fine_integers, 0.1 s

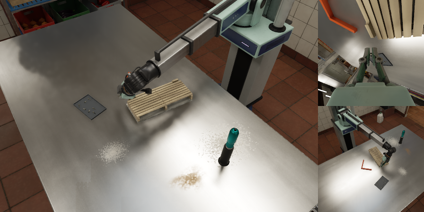R 844 14 82, 2 -58 -81, 47 72 -51, 6. Base. Camera 1203 821 987, -38 -54 -75, -82 58 0
84415,1355,8166,6726,27577,-8792,610,0,0,0

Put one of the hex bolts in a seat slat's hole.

81491,3456,8660,1046,28373,-11157,0,0,1,0
